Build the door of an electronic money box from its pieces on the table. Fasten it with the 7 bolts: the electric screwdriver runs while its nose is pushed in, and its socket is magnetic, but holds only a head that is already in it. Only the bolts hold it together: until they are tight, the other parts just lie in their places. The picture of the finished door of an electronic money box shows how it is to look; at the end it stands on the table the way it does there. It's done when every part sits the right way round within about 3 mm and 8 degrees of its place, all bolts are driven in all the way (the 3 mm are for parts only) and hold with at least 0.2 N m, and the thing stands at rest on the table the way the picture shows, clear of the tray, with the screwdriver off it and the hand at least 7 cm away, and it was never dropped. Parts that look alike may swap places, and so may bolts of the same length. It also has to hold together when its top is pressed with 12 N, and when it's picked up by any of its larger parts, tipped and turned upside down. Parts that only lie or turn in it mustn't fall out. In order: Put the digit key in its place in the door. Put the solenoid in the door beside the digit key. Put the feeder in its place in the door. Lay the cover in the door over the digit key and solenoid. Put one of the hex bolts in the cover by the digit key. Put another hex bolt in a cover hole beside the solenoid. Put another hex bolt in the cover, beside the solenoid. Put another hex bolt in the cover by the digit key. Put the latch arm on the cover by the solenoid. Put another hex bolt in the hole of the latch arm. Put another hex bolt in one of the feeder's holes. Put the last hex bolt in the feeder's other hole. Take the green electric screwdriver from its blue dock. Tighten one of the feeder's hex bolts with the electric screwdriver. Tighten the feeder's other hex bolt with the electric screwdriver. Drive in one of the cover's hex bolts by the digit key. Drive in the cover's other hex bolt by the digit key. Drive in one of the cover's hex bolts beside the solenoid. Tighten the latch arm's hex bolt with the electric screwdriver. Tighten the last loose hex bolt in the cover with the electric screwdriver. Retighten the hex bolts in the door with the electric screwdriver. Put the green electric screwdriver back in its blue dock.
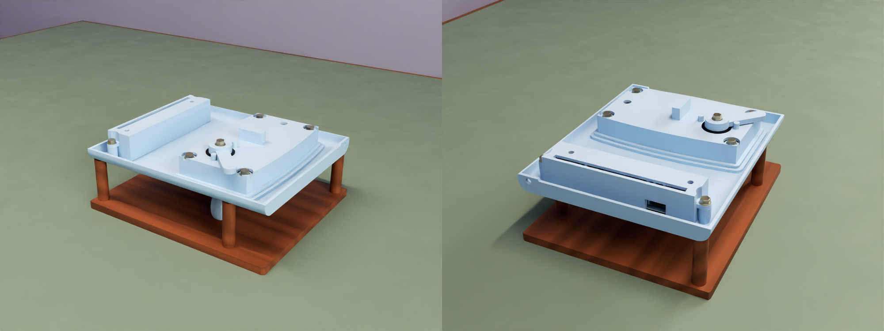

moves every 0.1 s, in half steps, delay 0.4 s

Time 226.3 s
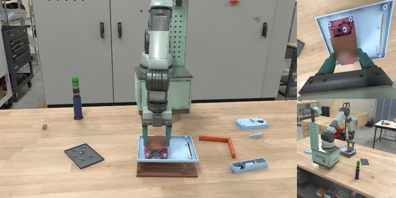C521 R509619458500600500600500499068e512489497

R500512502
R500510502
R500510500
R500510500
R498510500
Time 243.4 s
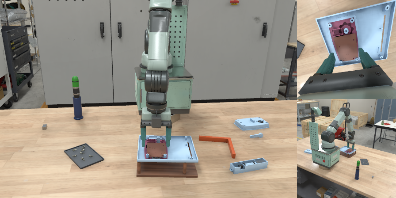C521 R507620460500600500600500497074e511489497

R412490555500530500500
R411492557500530500500
R409492556500530500500
R410494554500530500500
R405494556502530500500
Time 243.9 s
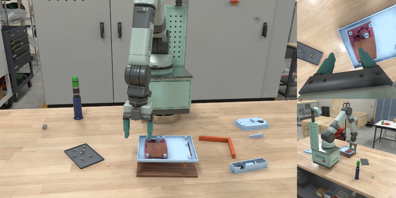C521 R491618469500600500598499478074e502485501

R407494558502530500500
R409492558500532500500
R409494558500532500503
R407498556500530500500
R410502554500530500492
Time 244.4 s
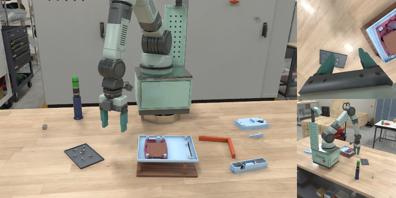C521 R465616485501600500587499451074e483482510

R412508555500530502500
R410512554502530502488
R410512552502530500500
R412514553500530500497
R414520553500530500500
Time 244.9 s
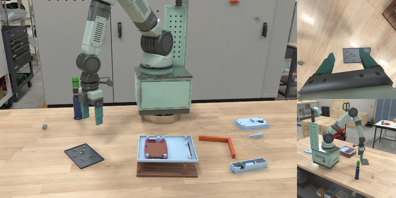C521 R441616500500600499570499428069e468482520

R418526551500528500500
R416530551500528502500
R416532551500528502500
R414534553500530500500
R418532549500528500503
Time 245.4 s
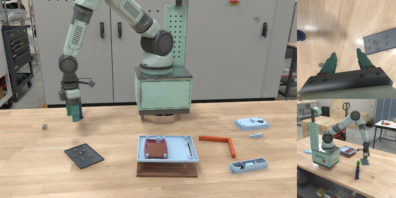C521 R421620513501600500551500414062e457487525

R422534550500528502500
R431532545500524502500
R440530538500520500500
R450524531500516500503
R466518520500512500503
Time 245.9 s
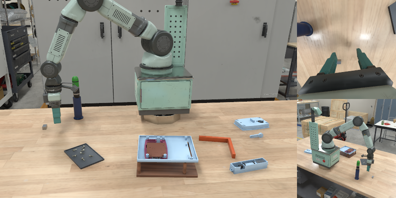C521 R399628526500600500527500404062e443499532

R481508512500506502503
R489504505500502502495
hold
hold
hold
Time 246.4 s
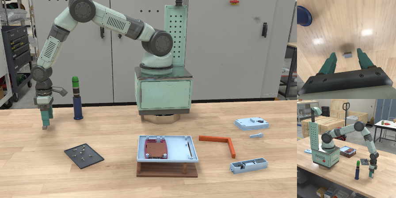C521 R386634534500600500512500401065e434509536

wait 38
R500500500500498500503
R500500498500492500500
R498500498500484500496
R496502498500474500500
R496504500500466500493
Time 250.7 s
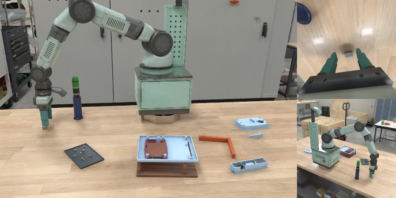C521 R386635534500600500512500401060e434510537

R498504500500462500500
R498504498500460500497
R498502500500460500500
R496502500500462500497
R496500500500462500500
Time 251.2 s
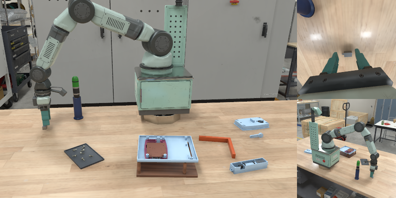C521 R385635534500600500529500404053e433510538

R498502500500460500496
R498502500500460500500
R496502500500460500497
R496502500500462500500
R496502502500462500497
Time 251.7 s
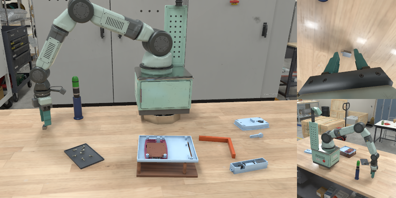C521 R385636534500600500560500420047e432511541

R498502500500460500500
R498502502500460500496
R496502500500460500500
R496502500500462500497
R498504500500462500500
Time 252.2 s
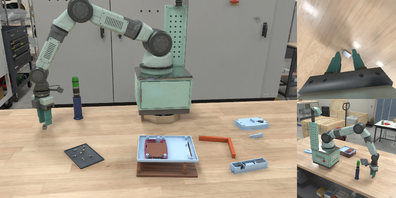C521 R384636534500600500586500449037e430511546

R498504502500460500497
R498504500500460500500
R498504500500462500497
R498504498500468500500
R498506500500474500500
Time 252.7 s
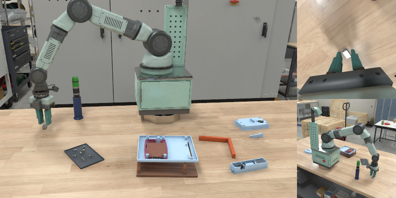C521 R383637534500600500598500479030e429512548

R498510500500482500500
R498512500
R498508500500498500500
R500506502
hold
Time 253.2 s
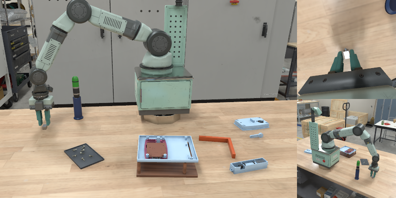C521 R382638534500600500600500510024e428514551

hold
R500500500500500500477
hold
hold
hold
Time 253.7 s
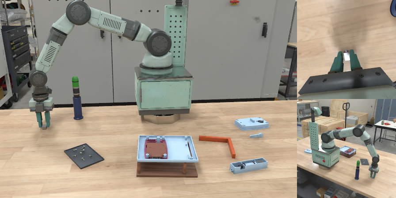C521 R382640534500600500599500513024e427515551

hold
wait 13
R502496500
R502492498
R504484496500502500500
R511474493500504500500
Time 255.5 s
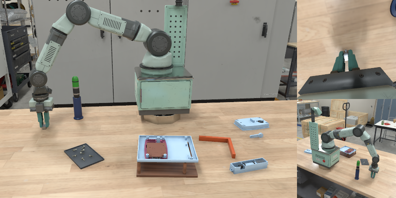C521 R382640534500600500599500513016e427515551

R524462486498510500500
R539454478498516500500
R554450470498522500500
R571450461496528500500
R583454461496532500500
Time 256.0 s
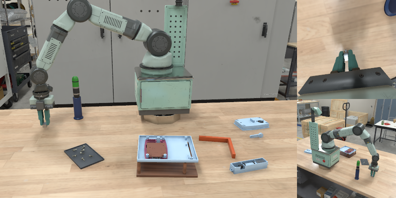C521 R384636533500600500599500511016e428512551

R589456463496534500500
R592460464496536500500
R591464460494536499500
R595466456494538499500
R593470456496538502500
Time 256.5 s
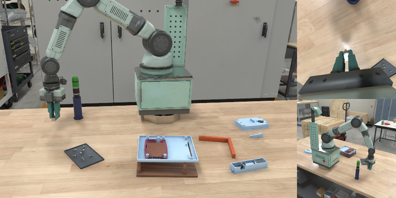C521 R403622523499600496599501485016e441494544

R596474454496538502500
R598476450496538502500
R598480450496538502500
R598482452496538504500
R598488454496538504500
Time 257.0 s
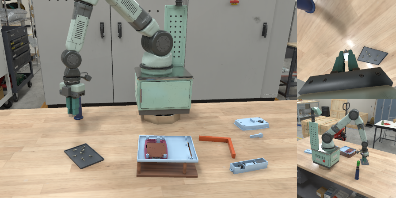C521 R425615513496600493590500456016e454483537

R598496452496540504500
R598500450498540502500
R596500452498538504500
R598502452498538504500
R598512454498538504500
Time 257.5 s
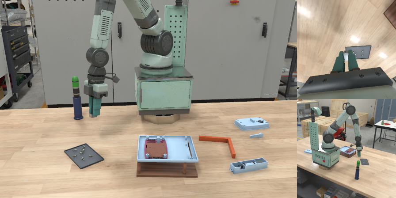C521 R450611501491599491569500428016e473476525

R598514454498538504500
R602514453497538506500
R601512457497538506500
R599512461497538506500
R586512465499532506500
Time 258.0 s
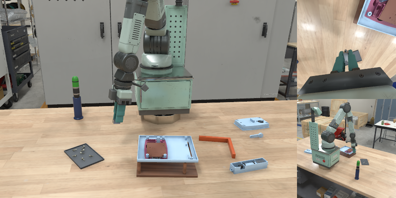C521 R475612489485599493540500408016e500476511

R572508468500526504500
R553506474500520502500e591540512
R536504482500516502500
R521504490
R508502497500504500500
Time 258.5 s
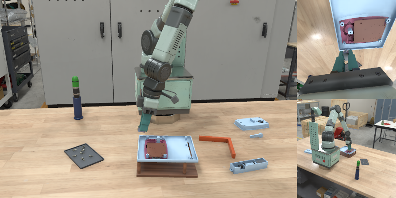C521 R499615479478598498509500400016e539486505

hold
hold
hold
hold
hold
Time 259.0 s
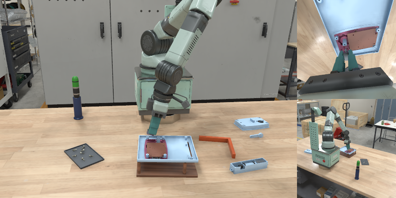C521 R505616475477597500499500400016e554493507

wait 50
R502502498
R502506498
R502510498
R500512500
R500512500
R500512500500498500500
R502512500
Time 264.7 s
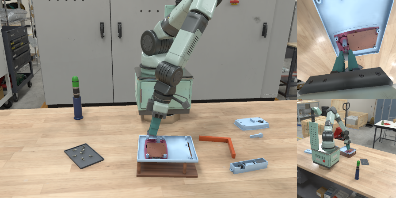C521 R506617475477597500499500400016e554493507

R502512500
R500512500
R500512500
R502510500
R502506500
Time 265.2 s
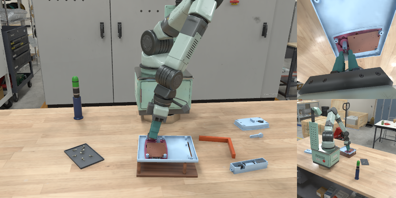C521 R506620475477597500500500400016e553495505

R504504500
R506504499500500498500
R504502498500500496500
R502500498499500492500
R502502498499500490500
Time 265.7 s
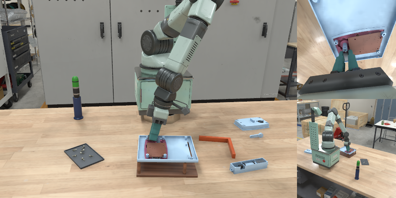C521 R506623475477597500500500400016e553496503

R502502498499500490500
R502500498499500490500
R502500498499500488500
R500500500499500488500
R500500500499500490500
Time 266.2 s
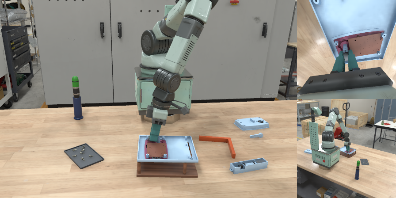C521 R507623475482598500500500400016e548495502

R498500500499500490500
R498502500501500490500
R498504500501500492500
R500504500501500494500
R498504500498500496500
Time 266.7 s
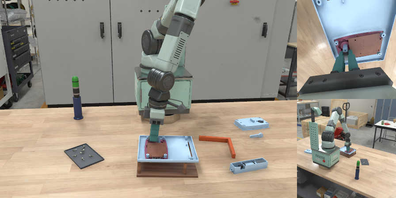C521 R507624475492600500500500400016e539492500

R498504500498500496500
R498504500500500496500
hold
hold
hold
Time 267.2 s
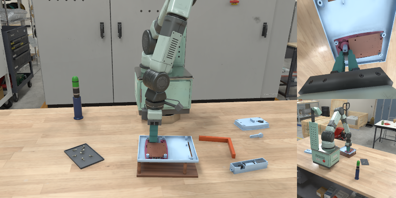C521 R506624475498600500500500400016e532491498

hold
R498502500500500500500
hold
hold
hold
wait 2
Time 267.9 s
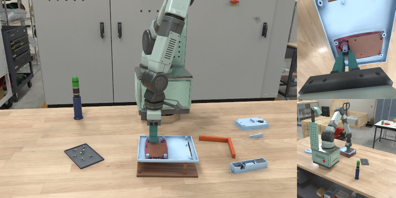C521 R506625475500600500500500400016e529491498

R498502500500500500515
R498502500500500500507
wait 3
R502496500
R502492502
R502484502
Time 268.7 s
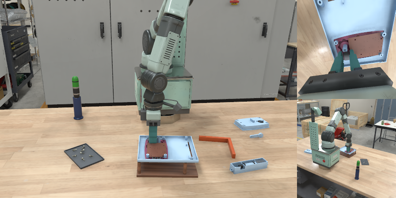C521 R506625475500600500500500400023e529491497

R502474500
R502474500
R500480500
R498490500
R498496498
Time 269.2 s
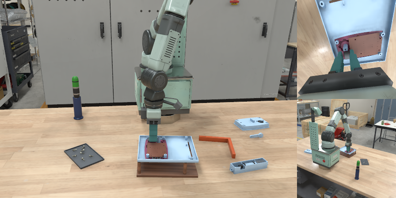C521 R506623475500600500500500400023e530490498

hold
hold
hold
hold
hold
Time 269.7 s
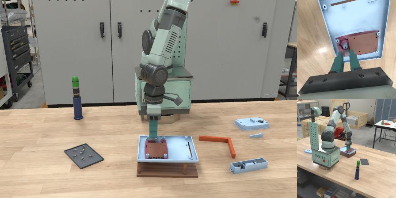C521 R506619475500600500500500400023e531487501

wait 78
R508498499
R518496498
R533492494500496502500
R548490487500494502500
R566486481500494500500
R579484476500494500500
R595484474500490500500
R603484477500490500505
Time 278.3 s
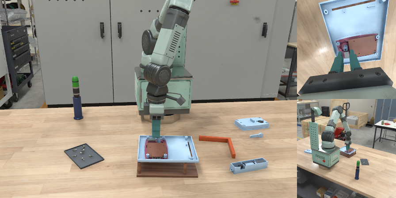C521 R510618475500600500501500400023e535487503

R605490479500490500500
R605496481500490500511
R603504479500490500500
R603508477500490498510
R599514477498490498500
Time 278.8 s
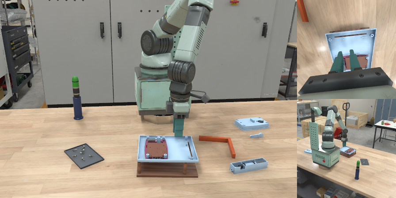C521 R531614469499600500508500400023e551488510

R599520479498492500507
R597528478500492500500e553552510
R595534476500490500500
R587538477500492498500
R583540479500492498500
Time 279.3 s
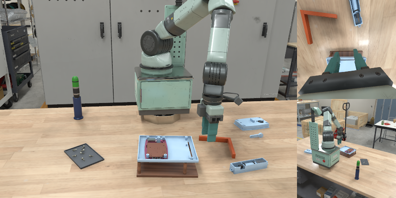C521 R558615463500600500517500401044e565494515

R569538479498492500500
R556536482498494500504
R542528488
R529520495500498498500
R516508498
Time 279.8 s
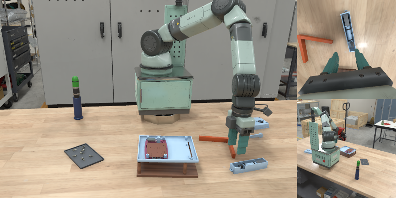C521 R581624457500600500524500403051e577509516

R504504498500498500497
hold
hold
hold
hold
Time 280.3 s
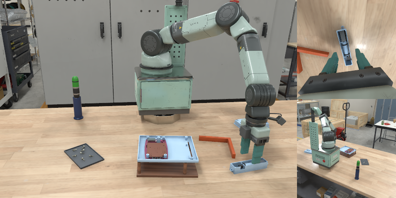C521 R591630455500600500527500404055e580517515

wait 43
R500502500500500500495
R502508502
R502516504500500500487
R504522504
R502524504
R502522502
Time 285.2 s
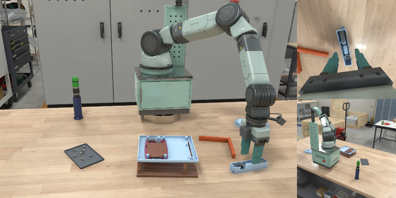C521 R591630455500600500528500404052e580518515

R502518500
R502512500
R500508500
R500504500
hold
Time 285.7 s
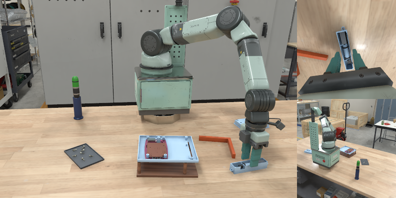C521 R592636456500600500528500404039e581521514

R500500500500500500461
hold
R500500500
hold
hold
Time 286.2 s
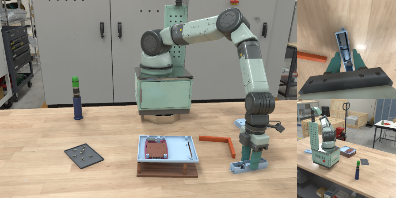C521 R592637456500600500528500404039e581522513

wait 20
R500498502
R500490502
R502482500498500500500
R500474500494500497500
R500472500490500497500
R500480500483500494500
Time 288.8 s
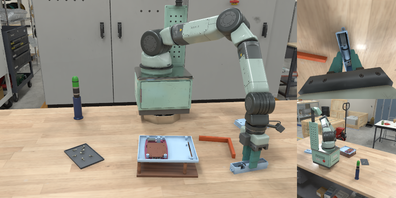C521 R592637456500600500528500404028e581522513

R502490500473500491500
R500500500467500490500
R500504500465500490500
R498506500465500490500
R498506502467500492500
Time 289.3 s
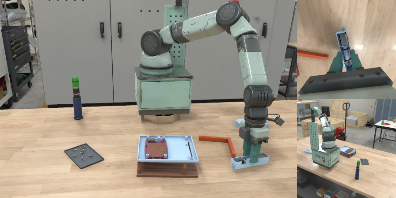C521 R592632456502600493528492404028e581516516

R498504502467500492500
R502502500463500490500
R504498496461500488500
R504500498461498486500
R500502500463498488500
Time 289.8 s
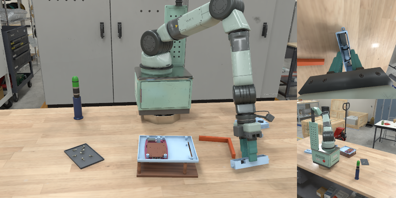C521 R592633456510592463526462411028e571506511

R500502502463500488500
R502502502465500490500
R500504502469500491500
R500504502475500493500
R500506502485500494500
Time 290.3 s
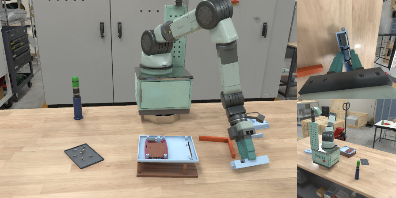C521 R592634456518575436521433429028e559512498

R500506502492500497500
R498506500
hold
R500502500
hold
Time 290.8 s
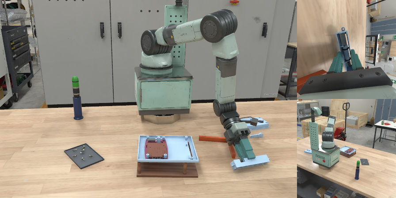C521 R592635457523556420516417447028e563522496

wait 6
R500502498
R500504498
R500506500
R500504500
R500504500
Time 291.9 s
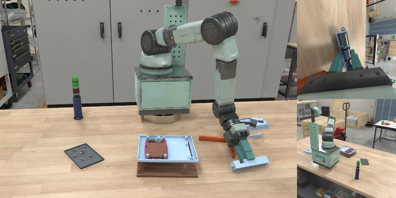C521 R592636457523555420515416448028e564524496

R500500500
hold
hold
hold
hold
